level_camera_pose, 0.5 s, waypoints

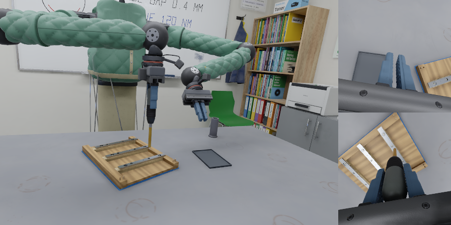R -48 133 670, 1 100 0, 33 -1 -95, 31. L 140 189 754, 20 66 -72, -96 0 -27, 8. Camera 362, 2 23 97, 100 -7 0
R488533417501600500533499405031 L535547439520566428404500473008

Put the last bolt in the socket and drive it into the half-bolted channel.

R470541405501600500533500405000 L558532434513589456404501473009
